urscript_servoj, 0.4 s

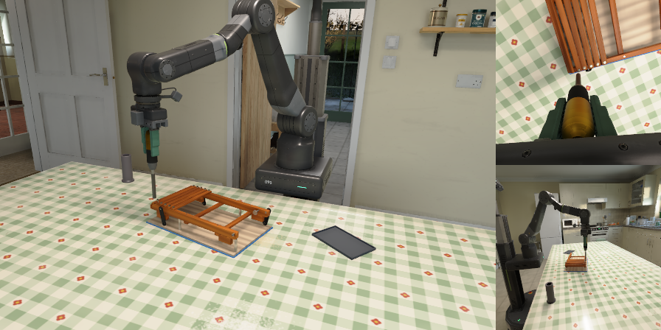R joints 24 44 62 0 74 1, 580 -298 229, 0 0 -100, 41 91 0, 29. Torso joints 432. Base. Camera 1383 274 504, -90 -32 -31, -34 94 3
servoj([0.4114, 0.7617, 1.0814, -0.0020, 1.2989, 0.0094])
rq_move(187)
set_torso([0.432])
set_base([0.000, 0.000, 0.0000])

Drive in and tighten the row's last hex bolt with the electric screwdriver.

servoj([0.4102, 0.7548, 1.0925, -0.0017, 1.2964, -0.0653])
rq_move(210)
set_base([0.000, 0.000, -0.0001])
